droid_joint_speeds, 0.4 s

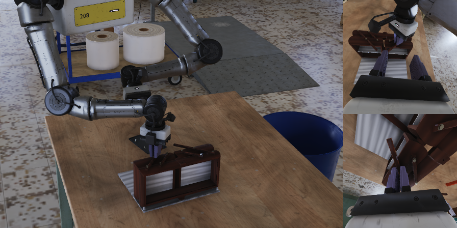R joints 25 3 -47 81 20 -96 104, 456 -1 184, 1 1 -100, 84 54 1, 6. L joints 41 28 -116 123 -43 -92 -81, 307 41 274, 90 -25 -36, -27 -96 -1, 54. Torso joints 583. Base. Camera 1778 -906 1174, -71 52 -46, 58 81 2

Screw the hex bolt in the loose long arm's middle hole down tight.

[0.01, -0.01, 0.00, 0.01, 0.00, -0.02, 0.00, 1.00, 0.00, 0.00, 0.00, 0.00, 0.00, 0.00, 0.00, 0.43, 0.000, 0.000, 0.000, 0.000]
